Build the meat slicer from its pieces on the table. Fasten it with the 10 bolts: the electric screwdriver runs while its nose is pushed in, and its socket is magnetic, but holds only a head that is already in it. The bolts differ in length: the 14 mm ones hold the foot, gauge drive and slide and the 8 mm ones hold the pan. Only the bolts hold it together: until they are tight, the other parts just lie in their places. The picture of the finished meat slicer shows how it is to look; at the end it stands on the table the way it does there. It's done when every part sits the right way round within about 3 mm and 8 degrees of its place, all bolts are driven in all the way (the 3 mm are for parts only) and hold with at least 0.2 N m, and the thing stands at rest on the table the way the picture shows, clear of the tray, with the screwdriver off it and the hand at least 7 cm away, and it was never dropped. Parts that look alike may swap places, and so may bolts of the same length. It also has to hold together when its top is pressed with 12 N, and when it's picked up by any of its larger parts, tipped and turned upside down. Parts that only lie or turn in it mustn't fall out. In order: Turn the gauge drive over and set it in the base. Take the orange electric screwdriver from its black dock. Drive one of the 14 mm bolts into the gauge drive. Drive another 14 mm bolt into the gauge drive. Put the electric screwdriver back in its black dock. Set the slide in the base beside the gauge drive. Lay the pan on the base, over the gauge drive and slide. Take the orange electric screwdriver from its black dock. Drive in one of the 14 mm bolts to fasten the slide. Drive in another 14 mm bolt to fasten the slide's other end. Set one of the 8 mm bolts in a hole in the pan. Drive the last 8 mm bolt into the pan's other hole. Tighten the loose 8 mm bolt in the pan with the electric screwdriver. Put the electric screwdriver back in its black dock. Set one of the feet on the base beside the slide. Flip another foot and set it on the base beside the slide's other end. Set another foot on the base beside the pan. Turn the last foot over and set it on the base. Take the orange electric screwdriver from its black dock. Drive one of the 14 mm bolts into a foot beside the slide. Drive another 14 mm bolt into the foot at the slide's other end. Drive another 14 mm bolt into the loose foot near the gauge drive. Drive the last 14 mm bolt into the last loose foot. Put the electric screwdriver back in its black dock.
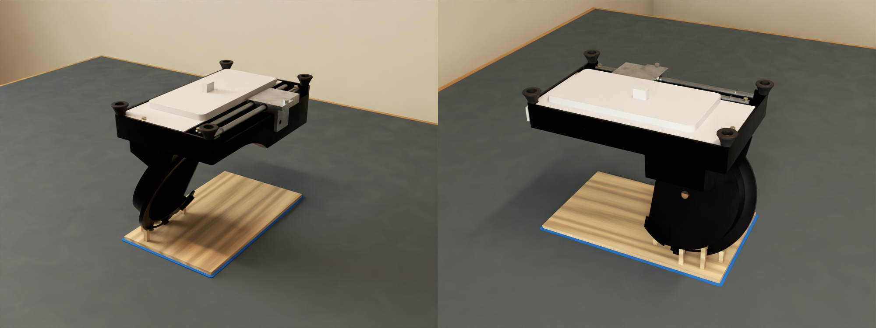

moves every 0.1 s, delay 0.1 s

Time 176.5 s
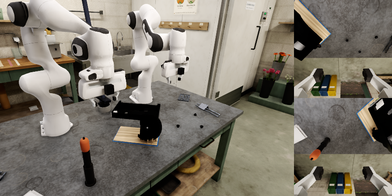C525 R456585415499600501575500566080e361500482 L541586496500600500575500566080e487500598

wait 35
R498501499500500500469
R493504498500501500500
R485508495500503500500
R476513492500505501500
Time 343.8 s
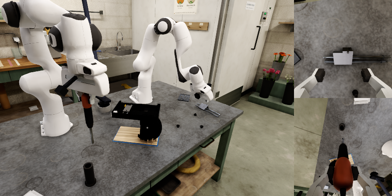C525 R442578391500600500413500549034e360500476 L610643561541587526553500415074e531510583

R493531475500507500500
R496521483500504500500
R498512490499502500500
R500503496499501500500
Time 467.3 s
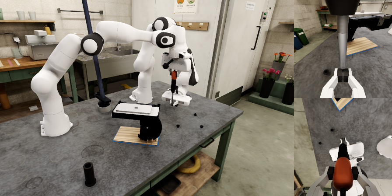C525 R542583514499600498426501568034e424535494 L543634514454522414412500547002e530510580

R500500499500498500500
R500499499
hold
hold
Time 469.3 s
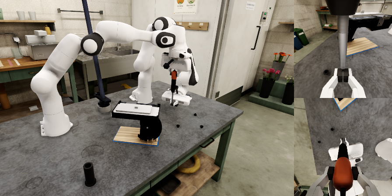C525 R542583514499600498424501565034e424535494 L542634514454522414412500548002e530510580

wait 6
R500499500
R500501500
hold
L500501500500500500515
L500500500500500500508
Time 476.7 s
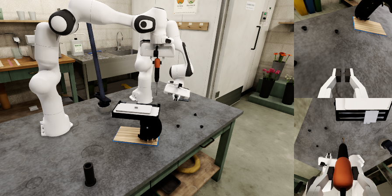C525 R509560504501600501400501506034e390506485 L555641553484558420403477503007e516503593

R456487483499481501500 L513509542520484505500
R455490481499484500500 L513508543520484505500
R453492481499486500500 L513508544520484505500
R452495480499488501500 L512510546520484505500
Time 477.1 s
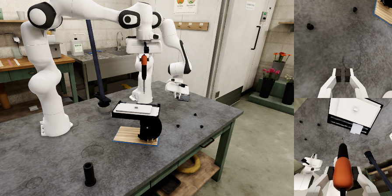C525 R489556497501600500402501480034e369501481 L561645570496578437407474473007e511502596

R452497480499490501500e453497486 L511511546520484505500
R453498482499491500500 L511512545520484505500
R457502485500493500500 L511511544520484505500
R463506488500495501500 L511509544520484505500
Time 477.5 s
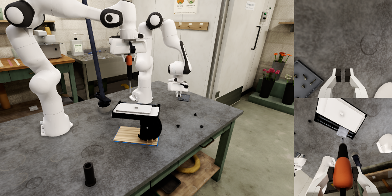C525 R469556490502600500406502466034e349501477 L567649589503592461419479446007e515503596

R474510491499497501500 L511509544520484505500
R484512495499498501500 L511509544520484505500
R493511498 L510507541518485504500
R498507499 L509505535515488503500
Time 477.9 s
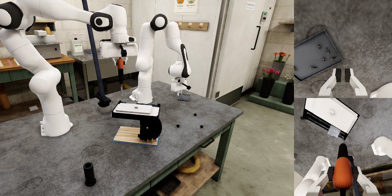C525 R461562488501600499407500463034e341502475 L572653607502599488435492424007e523505596

L507504525511492502500
L504503516508495502500
L502500508
R500499500
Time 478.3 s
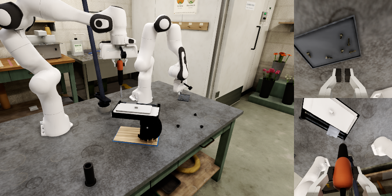C525 R461562488500600499407500463034e342502475 L574654615500600500442500418007e526506595

L500500500501500499500
hold
L500500500500500500500
hold
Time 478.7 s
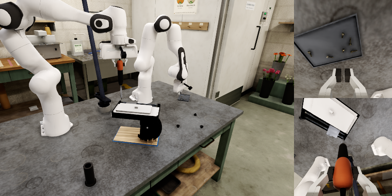C525 R461562488500600499407500463034e342502475 L574654615501600501442501418007e526506595

hold
hold
hold
hold
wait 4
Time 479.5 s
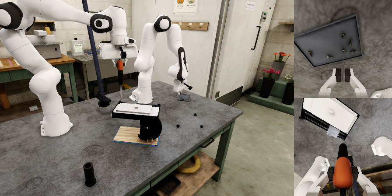C525 R461562488500600499407500463034e341502475 L574654615501600501442501418007e526506595

hold
hold
hold
hold
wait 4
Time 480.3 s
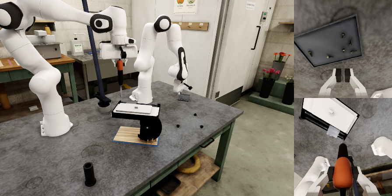C525 R461562488500600499407500463034e341502475 L574654615501600501442501418007e526506595

hold
hold
hold
hold
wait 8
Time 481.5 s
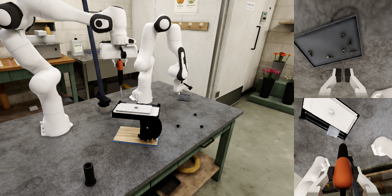C525 R461562488500600499407500463034e341502475 L574654615501600501442501418007e526506595

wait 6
R500502501 L501502499500502500500
R501505501 L502505499500504500500
R502507501 L504509497500507500500
R502508500 L507512495500511500500
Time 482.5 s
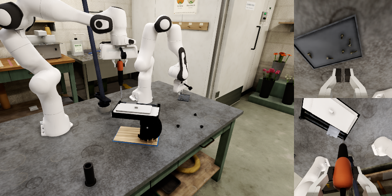C525 R461564488501600499407500463034e342502475 L575655614501600501439501421007e529508595

R501507500 L507514495500511500500
R501504501 L505514497500508500500
R500501501 L503511499500504500500
R500502501 L501508499
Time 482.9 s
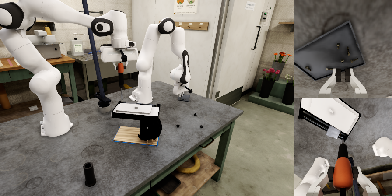C525 R462566489501600499407500463034e343502476 L577661613501600501428501430007e537512595

L500504500
R500502500 L499504500
hold
L500502500
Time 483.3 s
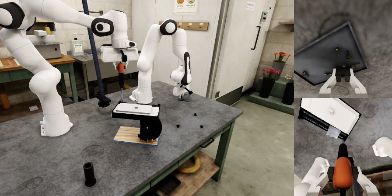C525 R462567489501600499407500463034e343502476 L577663613501600501428501430007e539513596

hold
hold
hold
hold
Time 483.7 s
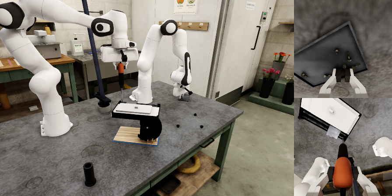C525 R462567489501600499407500463034e343502476 L577663613501600501428501430007e539513596

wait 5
R500501500
R499499500
R499498500
hold
hold
R500499500
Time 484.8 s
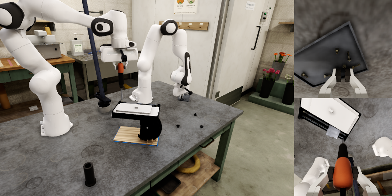C525 R461566489500600499407500463034e342502476 L577663613501600501428501430007e539513596

R500500500
R500501500
R500502500
R500502500
R500501500
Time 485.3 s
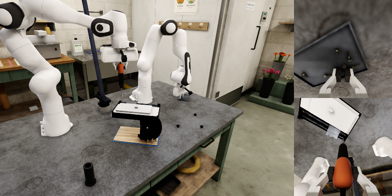C525 R461567489500600499407500463034e343502476 L577663613501600501428501430007e539513596

hold
hold
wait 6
L500501501
L499502501
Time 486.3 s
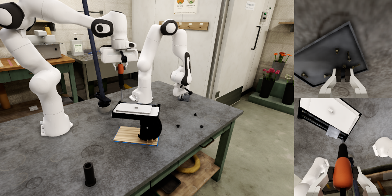C525 R461568489500600499407500463034e343502476 L577663613501600501428501430007e539513596

hold
hold
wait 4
R500500500 L500500500500500500493
hold
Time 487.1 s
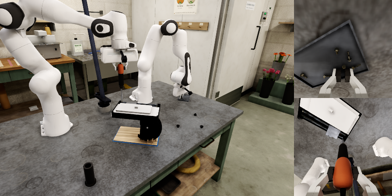C525 R461568489500600499407500463034e343502476 L577664613501600501428501430007e540514597

R500502500
R500503499
R500504499
R500505500
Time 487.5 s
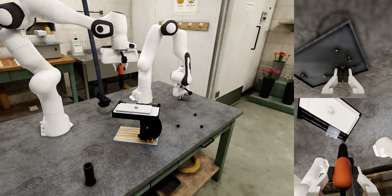C525 R461569489500600499407500463034e343502476 L577664613501600501428501430002e540514597

R500506501
R501506500
hold
R500505499
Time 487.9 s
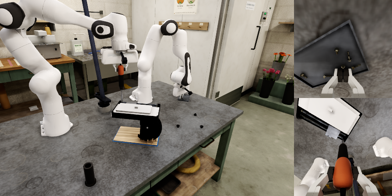C525 R462570489500600499407500463034e344501476 L577664613501600501428501430002e540514597

hold
hold
hold
R500505500
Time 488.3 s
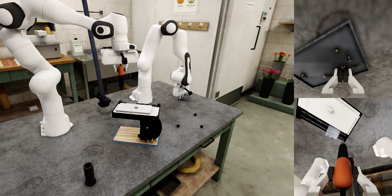C525 R462570489500600499407500463034e343501476 L577664613501600501428501430002e540514597

hold
hold
R500505501
hold
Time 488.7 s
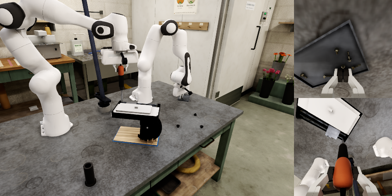C525 R462570489500600499407500463034e344501476 L577664613501600501428501430002e540514597

hold
hold
R499504500
hold
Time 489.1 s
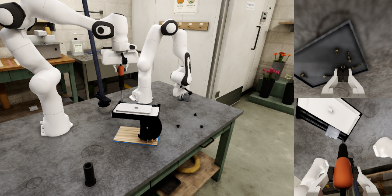C525 R462570489500600499407499463034e343501476 L577664613501600501428501430002e540514597

hold
hold
R500505500
hold
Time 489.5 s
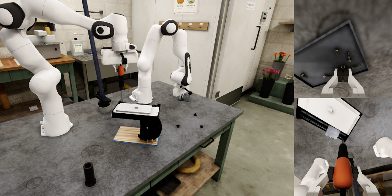C525 R462570489500600499407500463034e343501476 L577664613501600501428501430002e540514597

hold
hold
R499505500
hold
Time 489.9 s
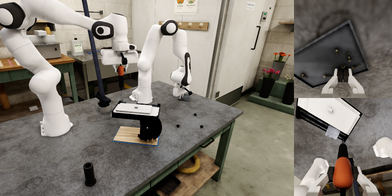C525 R462570489500600499407500463034e343501476 L577664613501600501428501430002e540514597

hold
R500505499
hold
hold
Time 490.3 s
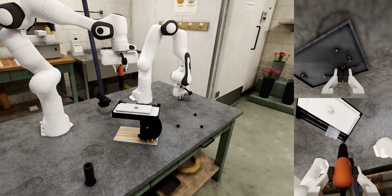C525 R462570489500600499407500463034e343502476 L577664613501600501428501430002e540514597

R500505500
hold
hold
hold
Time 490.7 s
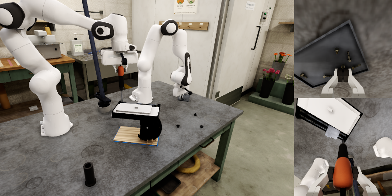C525 R462571489500600499407500463034e343501476 L577664613501600501428501430002e540514597

hold
hold
hold
R500504501
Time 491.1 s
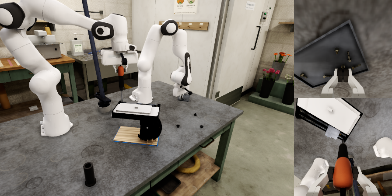C525 R462571489500600499407500463034e343501476 L577664613501600501428501430002e540514597

hold
hold
R499504499
hold
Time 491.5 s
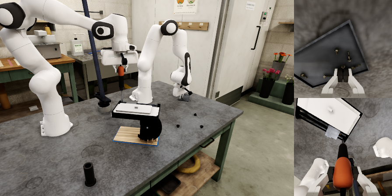C525 R462571489500600499407500463034e343501476 L577664613501600501428501430002e540514597

hold
hold
hold
hold
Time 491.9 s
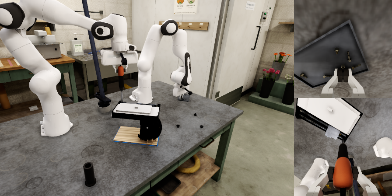C525 R461571489500600499407500463034e343502476 L577664613501600501428501430002e540514597

R500505500
hold
hold
hold
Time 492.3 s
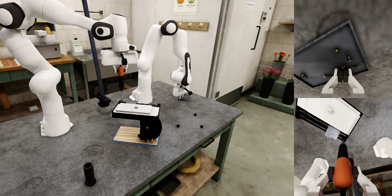C525 R462571489500600499407500463034e343502476 L577664613501600501428501430002e540514597

R500503500
R500501500
R500500500
R499500500
R500500499
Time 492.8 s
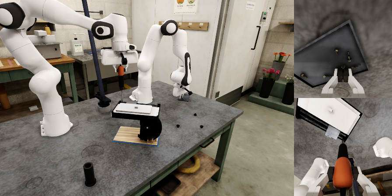C525 R462570489500600499407500463034e343502476 L577664613501600501428501430002e540514597

R500501499
hold
hold
hold
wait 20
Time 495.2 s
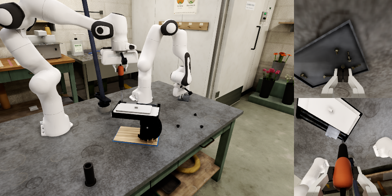C525 R462570488500600499407500463034e343502476 L577664613501600501428501430002e540514597

hold
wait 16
R500499500 L499497500
R500495500 L499492500
R502487500 L499486496498501500500
